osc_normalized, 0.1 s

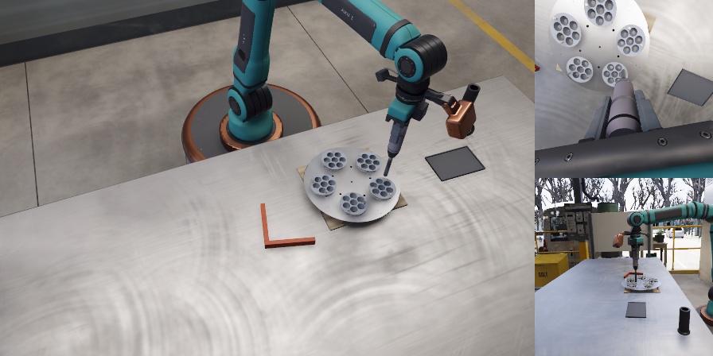R 576 401 223, 1 1 -100, -81 59 -1, 32. Base. Camera 1384 87 1046, -63 -1 -78, -2 100 0

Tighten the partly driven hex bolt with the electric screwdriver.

[0.006, 0.000, -0.012, 0.000, 0.000, 0.000, 0.99, 0.000, 0.000, 0.000]
